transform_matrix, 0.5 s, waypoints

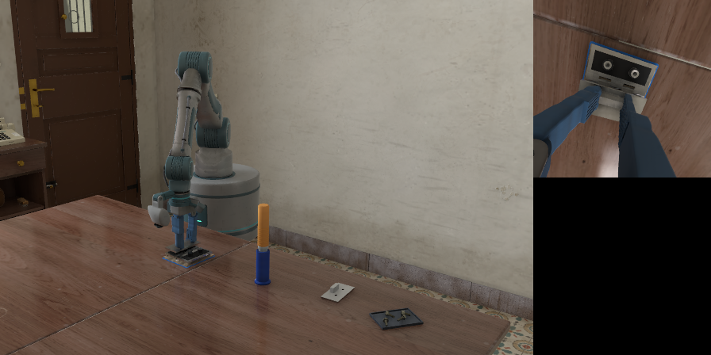R 502 269 808, 1 0 -100, 100 -5 1, 34. Base. Camera 1737 1486 1505, -78 -56 -27, -59 81 1
matrix: 0.052 0.999 0.012 0.502 0.999 -0.052 0.002 0.269 0.003 0.012 -1.000 0.808; gripper: 0.034
base: 0.000 0.000 0.000

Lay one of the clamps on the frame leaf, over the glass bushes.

matrix: 0.052 0.999 0.011 0.502 0.999 -0.052 0.001 0.268 0.002 0.011 -1.000 0.807; gripper: 0.049
